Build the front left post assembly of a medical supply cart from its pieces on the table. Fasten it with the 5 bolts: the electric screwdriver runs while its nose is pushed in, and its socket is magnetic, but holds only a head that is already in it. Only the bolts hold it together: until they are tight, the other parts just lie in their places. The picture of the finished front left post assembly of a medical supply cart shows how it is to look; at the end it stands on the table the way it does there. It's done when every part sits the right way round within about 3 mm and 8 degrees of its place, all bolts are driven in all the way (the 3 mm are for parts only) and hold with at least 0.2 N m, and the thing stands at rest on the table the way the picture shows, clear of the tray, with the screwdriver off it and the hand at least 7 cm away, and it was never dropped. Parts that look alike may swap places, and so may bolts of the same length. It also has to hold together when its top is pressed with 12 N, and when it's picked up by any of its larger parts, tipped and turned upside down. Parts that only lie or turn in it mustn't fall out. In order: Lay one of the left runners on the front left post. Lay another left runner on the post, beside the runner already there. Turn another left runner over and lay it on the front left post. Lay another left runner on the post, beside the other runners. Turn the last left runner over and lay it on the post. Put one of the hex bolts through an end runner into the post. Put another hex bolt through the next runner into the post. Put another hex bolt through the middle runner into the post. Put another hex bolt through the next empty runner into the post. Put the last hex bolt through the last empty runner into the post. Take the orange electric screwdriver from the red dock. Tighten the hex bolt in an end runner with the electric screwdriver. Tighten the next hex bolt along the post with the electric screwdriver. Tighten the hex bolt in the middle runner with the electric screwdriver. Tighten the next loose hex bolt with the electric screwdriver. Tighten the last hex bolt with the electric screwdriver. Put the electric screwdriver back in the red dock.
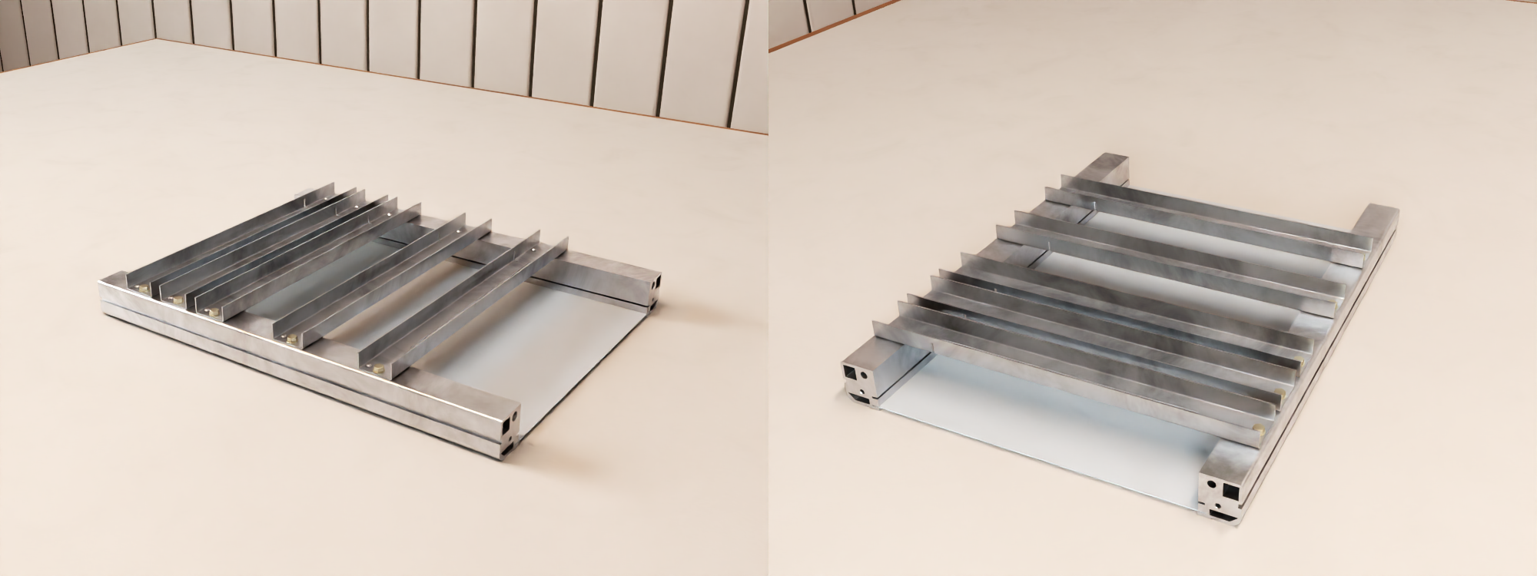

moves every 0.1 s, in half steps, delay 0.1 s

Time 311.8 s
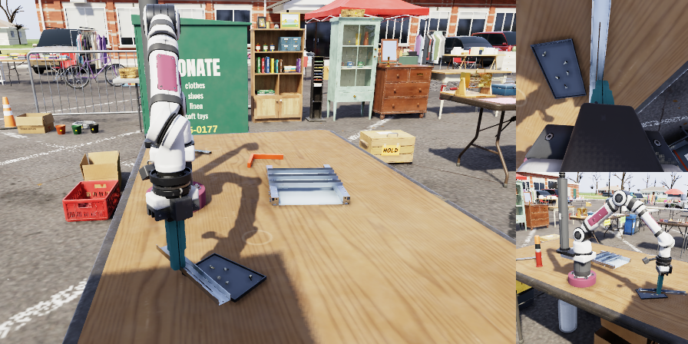C518 R467596407500600499425500434000

R552492594504480499500
R552494594502480501500
R555494593502480501500
R557494594503480499500
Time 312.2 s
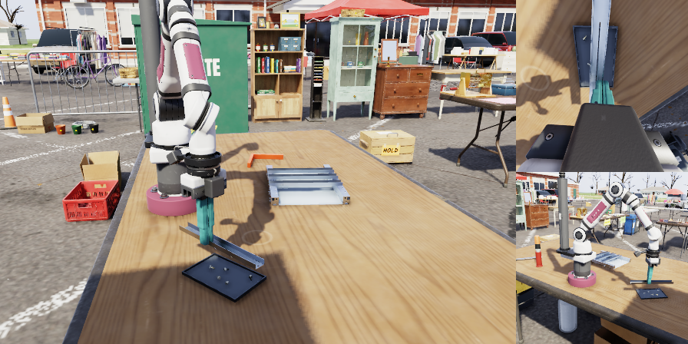C518 R479594429499600500436499423000

R558496590503480499500
R559498586503480499500
R562496583504480499500
R565496582504480499500
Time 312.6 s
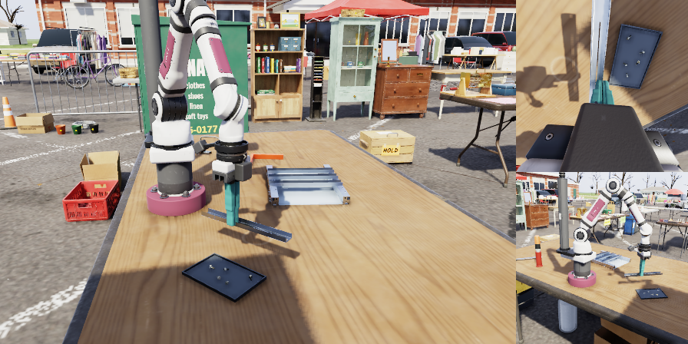C518 R491593447499600500448499415000

R569496583503480499500
R569500583503480499500
R566502584503480497500
R563504587503480497500
